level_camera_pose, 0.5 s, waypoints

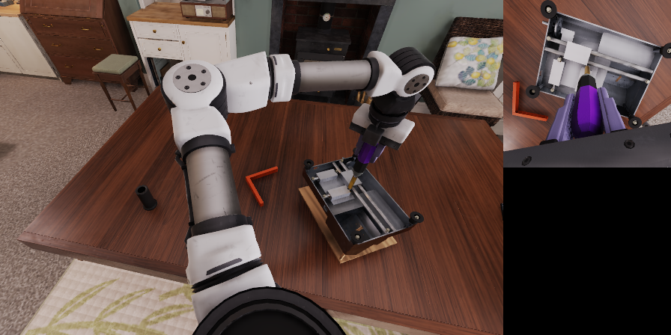R 289 413 418, 9 99 10, 74 0 -67, 29. Base. Head 11 48. Camera 694, 0 74 67, 100 0 0
R572603355509599510574500433029 B500500500 E500500

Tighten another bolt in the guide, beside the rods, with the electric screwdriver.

R575603357504600505574500433017
